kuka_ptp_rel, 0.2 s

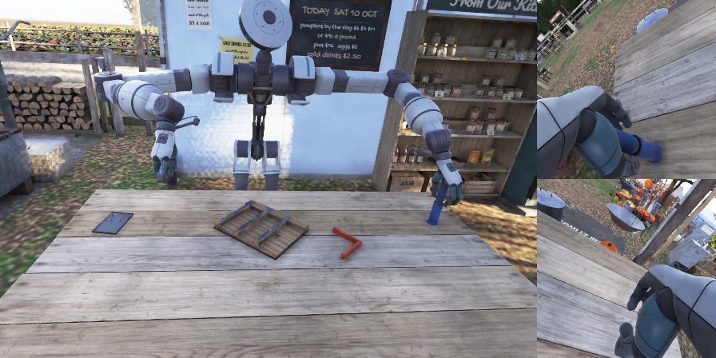R joints 95 77 -78 126 51 -71 65, 630 -362 254, 0 0 -100, 98 -18 0, 13, tips 24 35 133, 26 82 135, 8 55 93. L joints 95 97 -94 96 68 -41 30, 532 766 130, -13 5 -99, -93 -35 10, 52, tips 21 -22 153, 34 -94 154, 9 -94 155. Torso joints 482. Base. Camera 1658 -118 750, -90 10 -43, 9 100 5

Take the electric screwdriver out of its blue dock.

R: GRIP(12.7)
L: PTP_REL {A1 -0.19, A2 -0.05, A3 -0.15, A4 -0.11, A5 -0.08, A6 0.34, A7 0.11}
L: GRIP(51.8)
